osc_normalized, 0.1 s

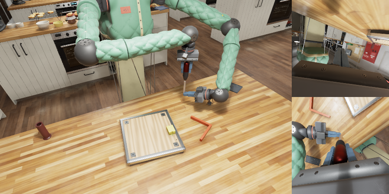R 632 149 275, -1 0 -100, -48 -88 0, 32. L 640 155 107, -74 -62 -26, 64 -77 0, 1. Base. Camera 1390 -357 821, -74 24 -63, 36 93 -7

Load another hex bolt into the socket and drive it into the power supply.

[-0.004, -0.001, -0.002, 0.003, -0.008, -0.117, 0.99, 0.000, 0.000, 0.000, 0.000, 0.000, 0.000, 1.00, 0.000, 0.000, 0.000]
